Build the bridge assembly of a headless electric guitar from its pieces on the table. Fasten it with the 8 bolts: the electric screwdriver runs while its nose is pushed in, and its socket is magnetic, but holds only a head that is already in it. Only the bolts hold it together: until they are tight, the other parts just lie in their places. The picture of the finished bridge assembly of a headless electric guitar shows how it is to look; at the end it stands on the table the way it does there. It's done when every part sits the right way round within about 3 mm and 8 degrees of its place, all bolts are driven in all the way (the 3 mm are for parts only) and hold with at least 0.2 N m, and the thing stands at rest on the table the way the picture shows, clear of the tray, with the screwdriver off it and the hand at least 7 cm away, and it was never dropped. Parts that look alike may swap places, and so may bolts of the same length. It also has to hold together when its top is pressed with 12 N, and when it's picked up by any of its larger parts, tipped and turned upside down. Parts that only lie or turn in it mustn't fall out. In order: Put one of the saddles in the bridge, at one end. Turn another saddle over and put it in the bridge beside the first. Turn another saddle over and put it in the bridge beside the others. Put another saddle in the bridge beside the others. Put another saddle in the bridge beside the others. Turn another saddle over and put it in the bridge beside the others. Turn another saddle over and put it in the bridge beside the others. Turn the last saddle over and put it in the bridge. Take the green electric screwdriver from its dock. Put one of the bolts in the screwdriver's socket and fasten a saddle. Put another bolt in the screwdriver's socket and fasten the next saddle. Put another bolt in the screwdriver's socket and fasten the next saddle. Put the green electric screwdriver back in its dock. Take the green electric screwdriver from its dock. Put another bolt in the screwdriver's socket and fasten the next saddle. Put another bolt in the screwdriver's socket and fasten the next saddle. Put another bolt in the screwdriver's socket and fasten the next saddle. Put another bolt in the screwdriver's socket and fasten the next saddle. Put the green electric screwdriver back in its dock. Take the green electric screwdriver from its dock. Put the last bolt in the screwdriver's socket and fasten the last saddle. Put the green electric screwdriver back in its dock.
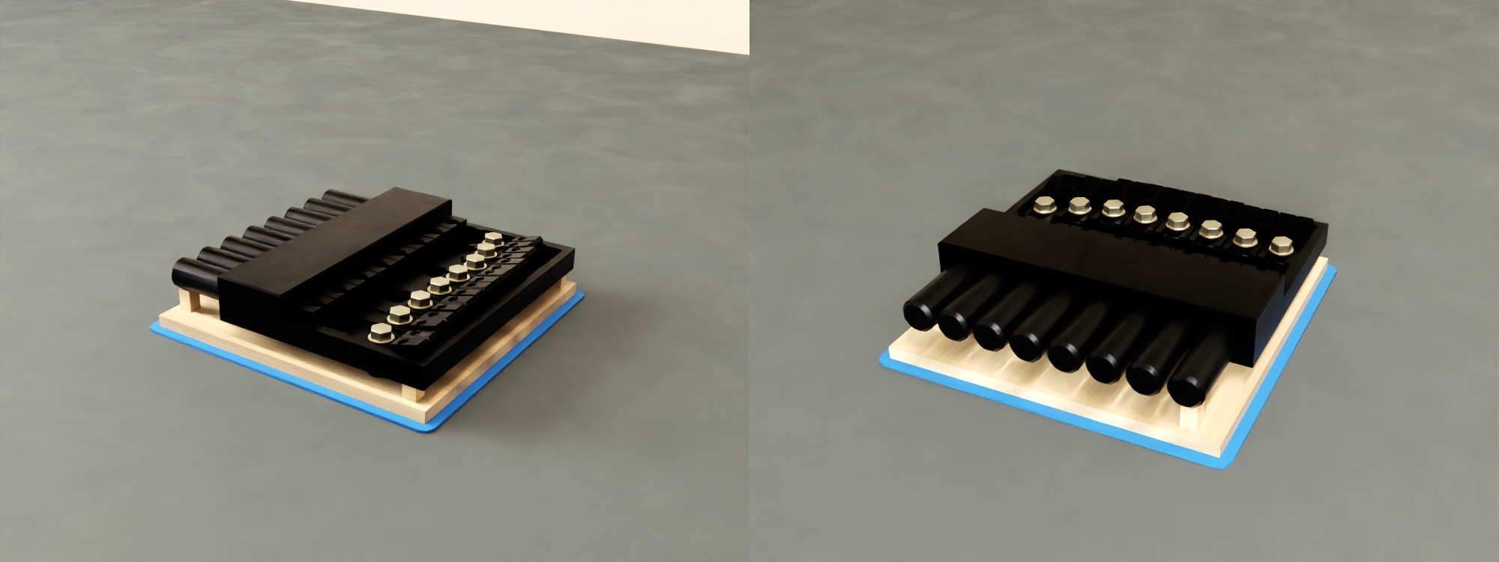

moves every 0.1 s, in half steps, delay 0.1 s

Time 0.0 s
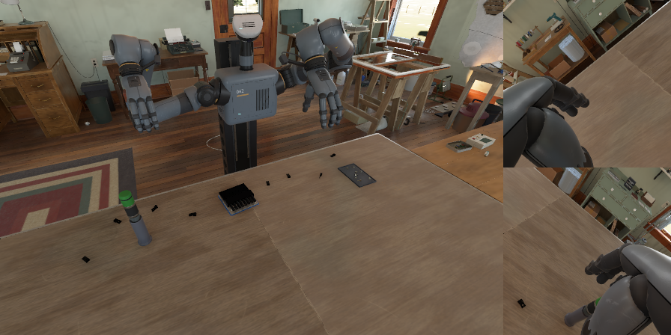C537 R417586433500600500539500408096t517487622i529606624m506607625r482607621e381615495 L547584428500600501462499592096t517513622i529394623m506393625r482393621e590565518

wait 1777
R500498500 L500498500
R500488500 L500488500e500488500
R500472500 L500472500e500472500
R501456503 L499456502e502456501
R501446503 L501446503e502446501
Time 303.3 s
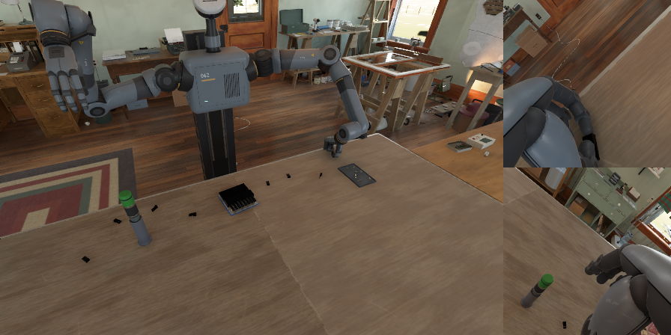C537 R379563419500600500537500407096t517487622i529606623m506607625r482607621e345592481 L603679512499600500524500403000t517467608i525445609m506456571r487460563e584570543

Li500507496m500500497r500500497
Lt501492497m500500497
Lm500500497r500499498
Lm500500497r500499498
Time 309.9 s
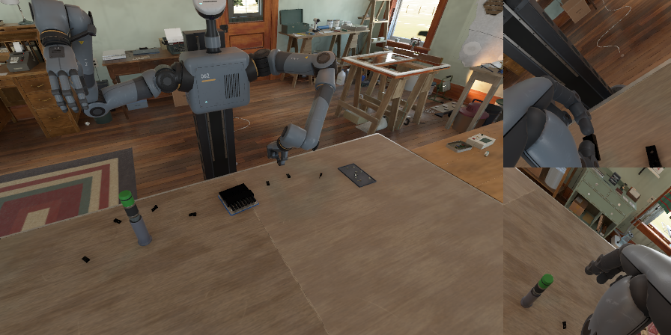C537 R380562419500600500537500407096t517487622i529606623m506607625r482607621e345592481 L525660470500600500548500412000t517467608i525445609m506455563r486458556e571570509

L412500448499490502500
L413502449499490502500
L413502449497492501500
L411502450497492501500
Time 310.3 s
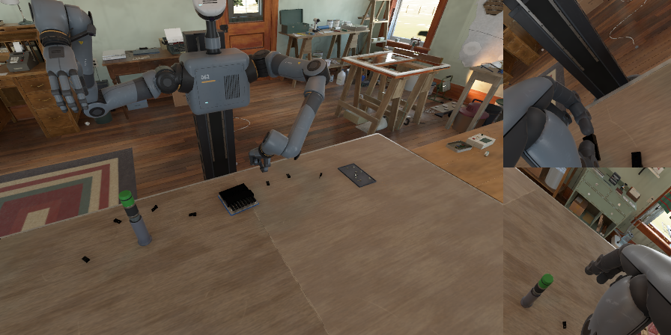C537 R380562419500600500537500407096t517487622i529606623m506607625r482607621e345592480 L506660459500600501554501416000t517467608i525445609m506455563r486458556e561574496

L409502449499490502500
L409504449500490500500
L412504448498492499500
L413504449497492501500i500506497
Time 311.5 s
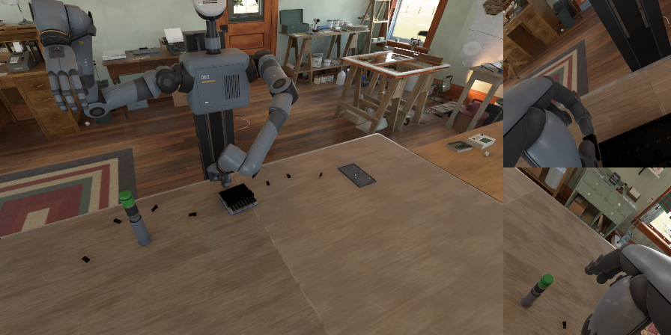C537 R380562419500600500537500407096t517487622i529606623m506607625r482607621e345592480 L469661438500600500564500423000t517466608i525445610m506455563r486458556e529585480

hold
hold
hold
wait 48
L498518499
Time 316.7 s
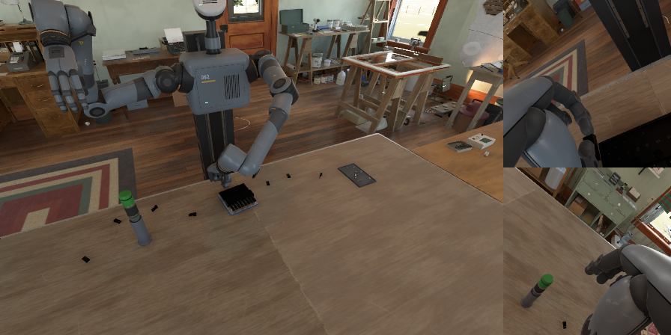C537 R379563419500600500537500407096t517487622i529606623m506607625r482607621e345592480 L469661438500600500564500423000t517466608i525445610m506455563r486458556e529585480

L496544498
L496554498
L499544497
L500526500
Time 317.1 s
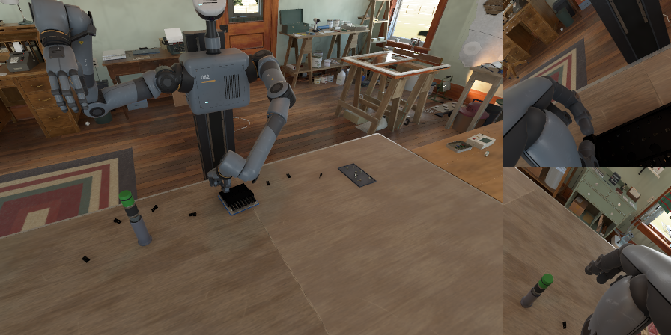C537 R379563419500600500537500407096t517487622i529606623m506607625r482607621e345592480 L468668437500600500564500423000t517466608i525445610m506455563r486458556e526590480

L500510500
hold
hold
hold
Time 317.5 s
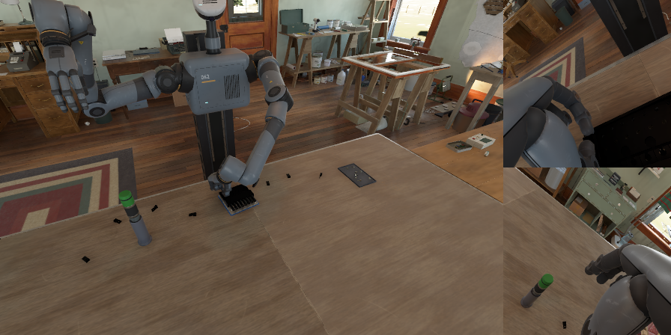C537 R379563419500600500537500407096t517487622i529606623m506607625r482607621e345592480 L468672437500600500564500423000t517466608i525445610m506455563r486458556e525592481

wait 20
Lt502492495
hold
hold
hold
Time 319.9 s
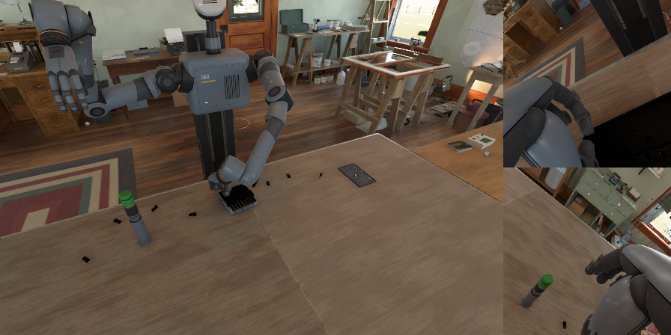C537 R379563419500600500537500407096t517487622i529606623m506607625r482607621e345592480 L468672437500600500564500423000t517466608i525445610m506455563r486458556e525592481

hold
hold
hold
hold
hold
hold
hold
hold
hold
hold
Lt502492496
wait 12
L499500502
L497502501
L498504499
L500506500
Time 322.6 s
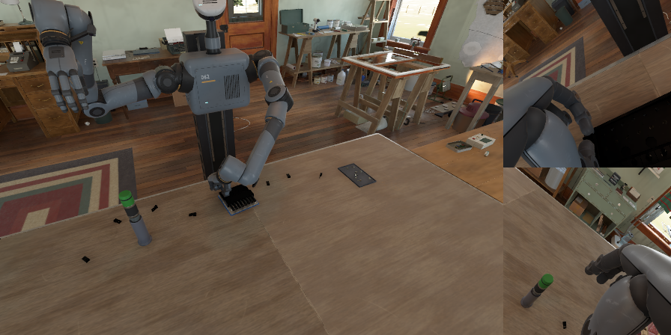C537 R379563419500600500537500407096t517487622i529606623m506607625r482607621e345592480 L468672437500600500564500423000t517466607i525445610m506455563r486458556e525592481

hold
L500504500
L498504499
L497504501
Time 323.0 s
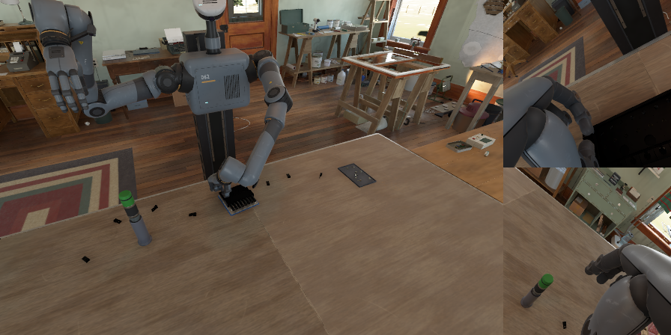C537 R379563419500600500537500407096t517487622i529606623m506607625r482607621e345592480 L468673437500600500564500424000t517466607i525445610m506455563r486458556e524593481

L497502501
L498502499
L500502500
L500502500
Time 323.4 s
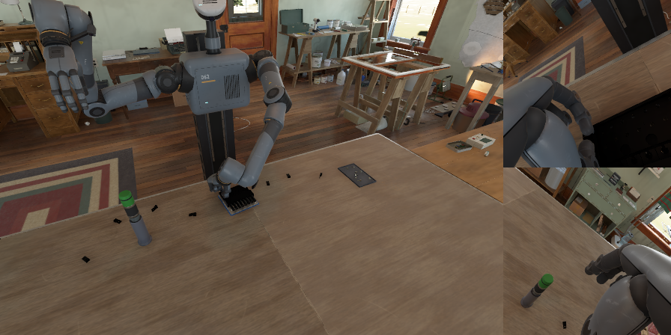C537 R379563419500600500537500407096t517487622i529606623m506607625r482607621e345592480 L467674437500600500564500423000t517466607i525445610m506455563r486458556e523594481

L498502499
L498502499
L500500500
hold
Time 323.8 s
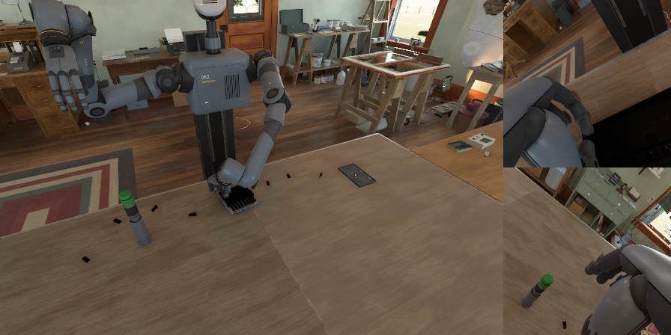C537 R380562419500600500537500407096t517487622i529606623m506607625r482607621e345592480 L467674437500600500564500423000t517466607i525445610m506455563r486458556e523594481

Li499506496
hold
hold
hold
